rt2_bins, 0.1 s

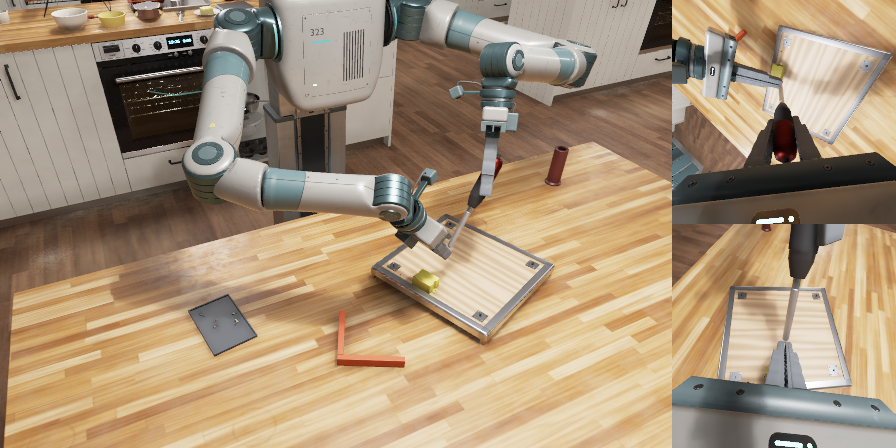R 621 24 114, -11 62 -77, 98 18 0, 2. L 613 117 244, 35 -24 -91, -66 63 -41, 32. Camera 1320 -554 820, -74 34 -58, 42 91 0

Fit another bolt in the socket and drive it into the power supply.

0 128 128 128 123 127 128 255 128 128 128 128 128 128 211
